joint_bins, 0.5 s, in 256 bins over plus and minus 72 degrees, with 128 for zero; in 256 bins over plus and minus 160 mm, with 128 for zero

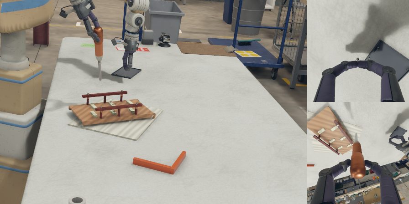R joints 114 29 -102 126 -60 -10 87, 401 -96 287, 39 35 -85, -24 93 27, 29, tips 0 -24 145, 0 22 146. L joints 76 33 -97 76 -73 -3 74, 403 283 45, -7 -6 -100, -52 85 -1, 0, tips 0 7 129, 0 -6 129. Torso joints 534. Base. Camera 1026 -1787 739, -21 91 -36, 96 26 9

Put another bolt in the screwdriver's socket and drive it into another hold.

100 138 131 122 165 113 91 28 128 128 128 128 128 128 109 136 156 119 140 150 197 0 128 128 128 128 129 127 126 128 128 128
